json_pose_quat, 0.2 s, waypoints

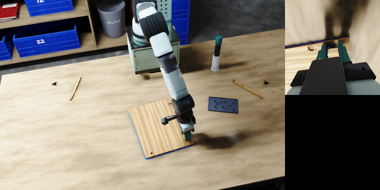R 533 38 27, -1 10 -99, 99 12 0, 33. Camera 1352 -247 1173, -70 9 -71, 18 98 -6
{"arm": {"position": [0.533, 0.038, 0.027], "rotation": [0.037, -0.663, -0.747, -0.034], "gripper": 0.033}}

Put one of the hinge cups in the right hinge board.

{"arm": {"position": [0.533, 0.038, 0.024], "rotation": [0.029, -0.664, -0.747, -0.022], "gripper": 0.000}}
